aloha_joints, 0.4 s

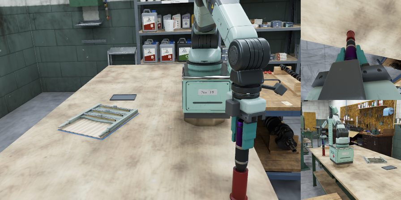R joints -86 54 18 74 -18 54 82, -62 562 942, 0 0 -100, 42 -91 0, 34. Camera 81 1213 1284, 13 -93 -33, -99 -12 -5
[-1.497, 0.944, 0.316, 1.300, -0.311, 0.943, 1.436, 0.36]

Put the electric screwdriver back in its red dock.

[-1.497, 0.950, 0.315, 1.295, -0.311, 0.941, 1.435, 0.00]
